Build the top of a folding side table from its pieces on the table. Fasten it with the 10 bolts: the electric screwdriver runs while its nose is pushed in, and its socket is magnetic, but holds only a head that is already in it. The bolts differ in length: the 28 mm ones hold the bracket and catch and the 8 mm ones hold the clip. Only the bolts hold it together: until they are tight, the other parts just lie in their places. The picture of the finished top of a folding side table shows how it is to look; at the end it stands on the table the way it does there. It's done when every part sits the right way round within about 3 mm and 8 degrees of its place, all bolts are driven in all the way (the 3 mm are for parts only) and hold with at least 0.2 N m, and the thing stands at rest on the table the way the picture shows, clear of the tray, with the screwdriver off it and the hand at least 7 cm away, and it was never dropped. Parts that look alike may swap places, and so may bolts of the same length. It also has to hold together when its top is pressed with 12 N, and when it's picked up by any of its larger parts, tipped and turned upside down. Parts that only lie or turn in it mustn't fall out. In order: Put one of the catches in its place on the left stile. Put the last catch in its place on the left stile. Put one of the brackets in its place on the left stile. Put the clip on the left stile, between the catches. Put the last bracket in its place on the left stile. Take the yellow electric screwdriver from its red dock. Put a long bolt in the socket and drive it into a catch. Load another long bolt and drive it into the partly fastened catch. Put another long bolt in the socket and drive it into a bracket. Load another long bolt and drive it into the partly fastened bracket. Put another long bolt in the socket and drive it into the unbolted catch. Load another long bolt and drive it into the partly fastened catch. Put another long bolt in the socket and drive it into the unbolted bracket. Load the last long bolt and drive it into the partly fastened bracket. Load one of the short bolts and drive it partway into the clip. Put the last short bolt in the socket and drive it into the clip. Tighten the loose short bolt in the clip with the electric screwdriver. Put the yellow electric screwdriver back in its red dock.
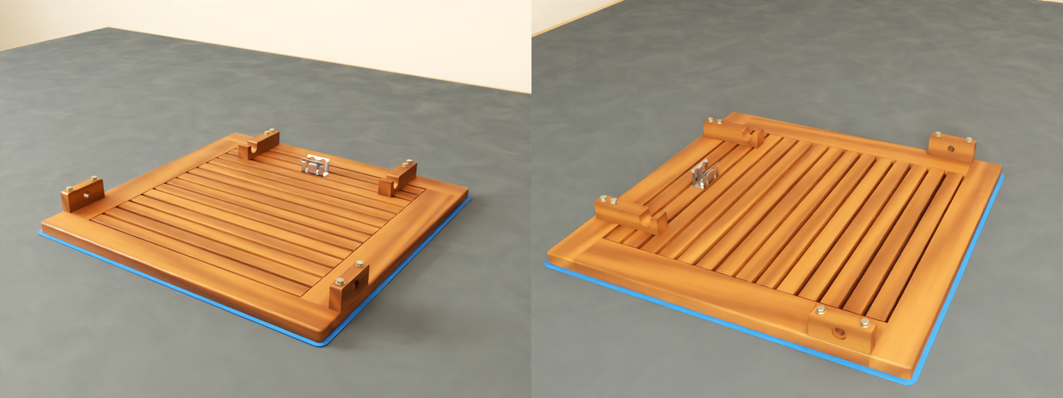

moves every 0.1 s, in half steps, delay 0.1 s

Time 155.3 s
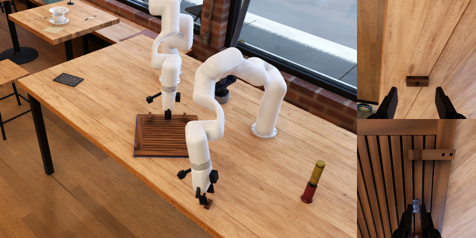C537 R500770614500600500495500600013e498644696 L542771485523597489542500591061e555686592

R501510502
R500510500500500500500
hold
R499504498
R499502498
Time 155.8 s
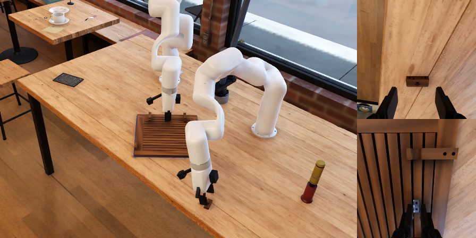C537 R500773614500600500495500600013e497645694 L542771485523597489542500591061e555686592

R500502500
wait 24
R499502503
hold
hold
hold
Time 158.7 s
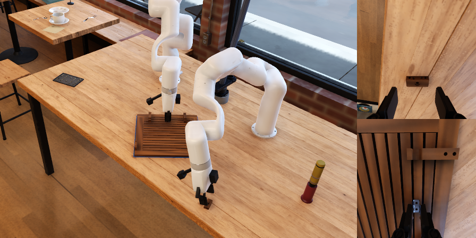C537 R500773614500600500495500600013e497645694 L542771485523597489542500591061e555686592

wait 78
R500502500500500500517
L502508499
L504516500
L507526500
L506526499
L506526499e494516499
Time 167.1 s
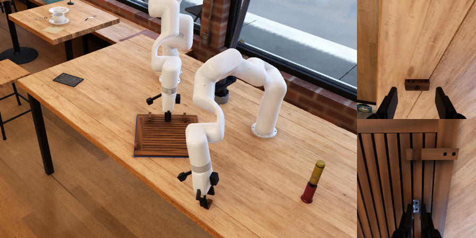C537 R500773614500600500495500600013e497645694 L543774485523597489542500591061e555687591

R500500500 L506522499
L503512498
hold
hold
L500500500500502500475
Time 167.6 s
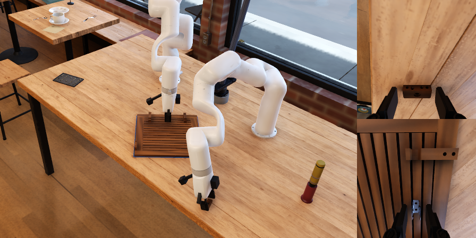C537 R500773614500600500495500600030e497645694 L544778485523597489542500591061e554689591

hold
hold
hold
hold
hold
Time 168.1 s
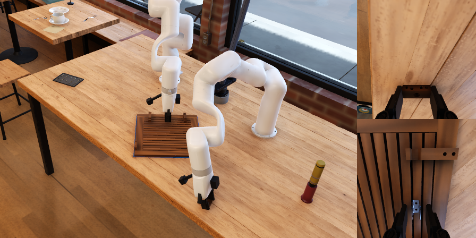C537 R500773614500600500495500600030e497645694 L544778485523597489542500591045e554689591

hold
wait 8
R500498500 L500496500
R500494500 L501484502
R498486501 L501466502
R498476501 L499442503500502500500
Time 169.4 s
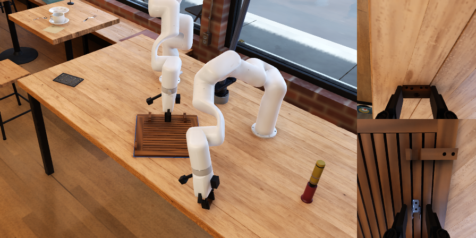C537 R500773614500600500495500600030e497645695 L544777485523597489542500591044e554689591

R497464499 L496428512506512501500
R498454497501496497500 L488426531512528509500
R497446492500492493496 L486440549519542512500
R497448488500486488500 L479454560521552515500e534436528
R497450483498480482500 L474462568522560520500
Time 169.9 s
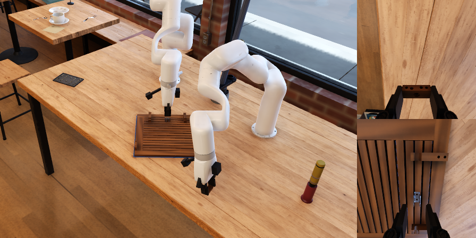C537 R500763614502600499493501600030e499643701 L542761491516598493558497581044e560676596

R494454475497476476500 L475468570519562523500
R492456472495472473500 L476468571517562524500
R493460469494468471500 L474470572515562524500
R492462468491468470500 L474470572511562526500e561446519
R492460468490468469500 L476470571508562528500
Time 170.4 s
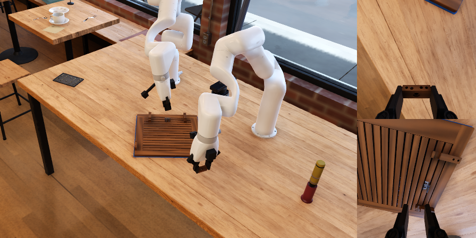C537 R498751608522597498471508595026e498643702 L535752509496600505592502538044e573659602

R492458468488470470500 L474472572507562531500
R491460466486470469500 L476474571504562533500
R491464466486470469500 L476476571499560533500
R487466463484472470500 L476480576498560534500
R487464461481472469500 L478482575496558535500
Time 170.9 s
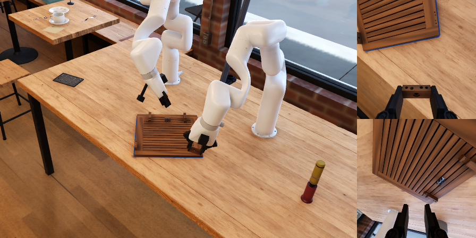C537 R496740599548588497451529582026e492645696 L529745528474595517595528484044e593647603

R487468461479474470500 L479484572493556537500
R485468460479476470500 L475484574489556540500
R489470462479476470500 L475486574488554541500
R487472463478478471500 L473488578486554542500e578500466
R491476466479482473500 L471490579484552543500
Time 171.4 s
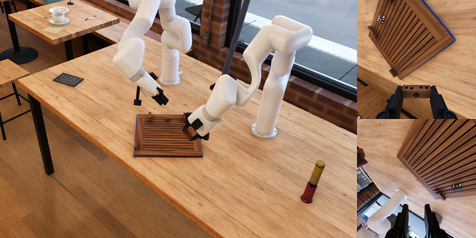C537 R493731589569572497445556562026e483650686 L523740547455585528560552439044e617642597

R500482469482486478500 L471492579481550545500
R514498477487488482500 L473492578480548548500
R524510483490492487500 L476492576477544547500
R530518491 L478494568478538544500
R527516495496500498500 L482496563478534540500
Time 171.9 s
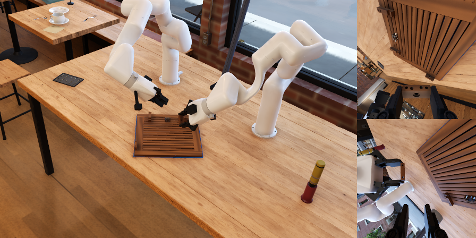C537 R495729582581558497449573545026e477657679 L516738567439569538506552415044e632644586

R521514499 L486498549482526532500
R511510498 L490498537485520526500
R504504500500500500500 L492500526490512518500
L495498515495506510500
hold
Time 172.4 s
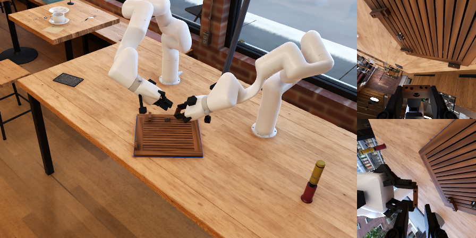C537 R499732581582557496450575544026e477657679 L513738579431558543474536410044e639651574

hold
hold
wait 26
R504502500
R511506498
R522512498
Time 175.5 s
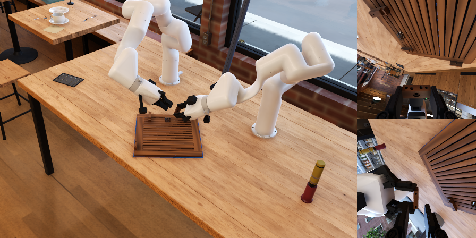C537 R499732581582557496450575544026e477657679 L512737579430557543472535410044e640651573

R531520497
R536524497501500502500
R529522498
R522516501
R515512502
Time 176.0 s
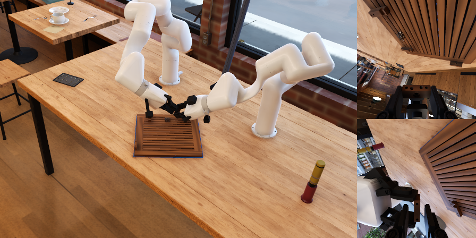C537 R507737581582558496449574544026e479657678 L512737579430557543472535410044e640651573

R512506500500500500474
R504502500
hold
hold
R500500500
